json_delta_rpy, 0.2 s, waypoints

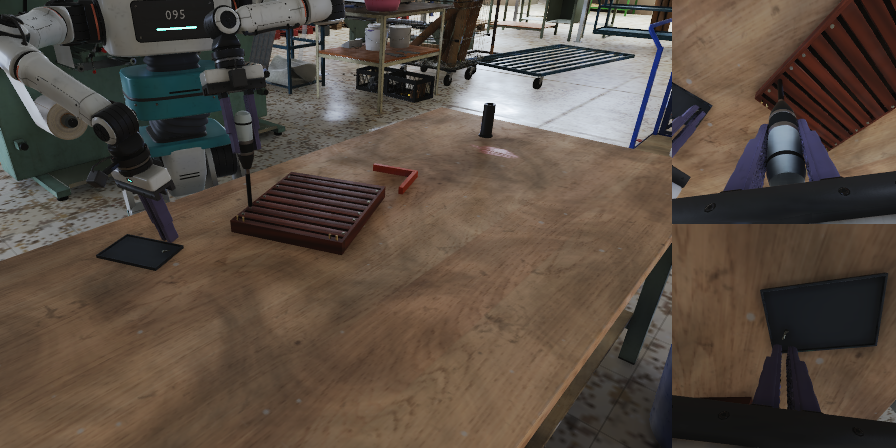R 546 -170 39, -6 23 -97, -91 -41 -4, 8. L 506 31 186, 34 0 -94, 0 100 0, 37. Base. Camera 1524 -322 559, -77 44 -47, 49 87 0

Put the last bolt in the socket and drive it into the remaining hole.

{"right": {"position": {"x": 5.3, "y": -3.2, "z": -4.5}, "rotation": {"roll": 6.7, "pitch": 4.5, "yaw": -6.2}, "grip": 0.07}, "left": {"position": {"x": 0.0, "y": 0.0, "z": -6.0}, "rotation": {"roll": 0.0, "pitch": -0.2, "yaw": 0.0}, "grip": 0.00}}
